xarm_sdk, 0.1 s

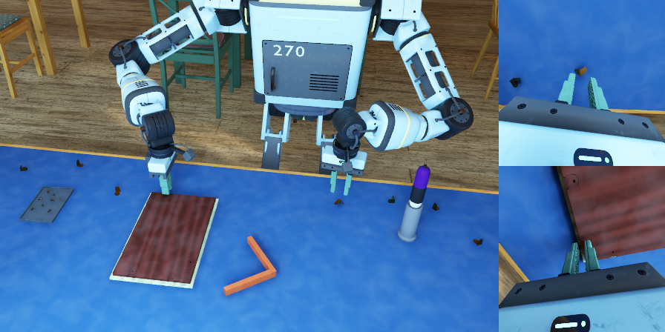R 448 -353 37, 1 0 -100, 100 3 1, 12. L 390 132 52, 0 0 -100, -17 -98 0, 26. Base. Camera 1452 56 878, -80 -14 -59, -17 99 0
right.set_servo_cartesian([447.6, -353.3, 37.2, 179.7, -0.2, 91.6])
right.set_gripper_position(93)
left.set_servo_cartesian([389.9, 132.3, 51.7, 180.0, -0.3, -9.9])
left.set_gripper_position(199)
base.move(0.0, 0.0, 0.0)

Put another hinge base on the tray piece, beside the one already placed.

right.set_servo_cartesian([447.6, -353.3, 40.2, 179.7, -0.2, 91.6])
left.set_servo_cartesian([389.7, 133.3, 50.7, 180.0, -0.3, -13.4])
